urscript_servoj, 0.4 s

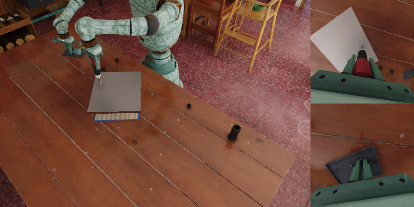R joints 91 30 -99 64 -118 87 -23, 617 -242 15, 0 0 -100, 54 -84 0, 8. L joints 116 37 -98 64 -120 118 1, 623 308 251, 0 0 -100, 25 -97 0, 38. Torso joints 245. Base. Camera 897 1237 972, -38 -55 -74, -82 57 -1
servoj([1.5941, 0.5293, -1.7205, 1.1138, -2.0574, 1.5257, -0.4100]) # right
rq_move(236) # right
servoj([2.0318, 0.6504, -1.7094, 1.1090, -2.0944, 2.0587, 0.0153]) # left
rq_move(168) # left
set_torso([0.245])
set_base([0.000, 0.000, 0.0000])

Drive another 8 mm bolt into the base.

servoj([1.5934, 0.5284, -1.7203, 1.1126, -2.0573, 1.5258, -0.4089]) # right
rq_move(251) # right
servoj([2.0178, 0.6543, -1.7030, 1.1146, -2.0921, 2.0449, 0.0253]) # left
rq_move(255) # left
set_base([0.000, 0.000, -0.0001])
